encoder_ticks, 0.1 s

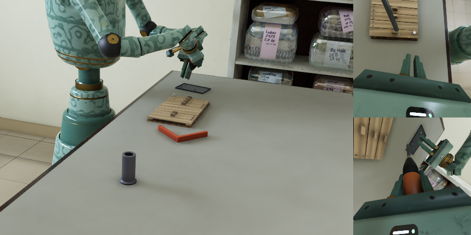R joints 43 22 -47 86 100 -74 16, 492 4 198, 7 79 -61, -66 49 57, 37. L joints 22 21 -22 90 97 -110 137, 414 134 93, -10 -58 -81, -98 21 -2, 10. Torso joints 398. Base. Camera 902 -1881 643, -23 91 -34, 96 27 6
2535,2293,1518,3029,3188,1210,2227,37,2295,2292,1794,3075,3149,794,3608,10,398,0,0,2048

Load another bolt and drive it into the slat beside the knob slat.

2556,2292,1503,3028,3165,1194,2236,0,2367,2281,1742,2997,3202,686,3519,10,398,0,0,2048
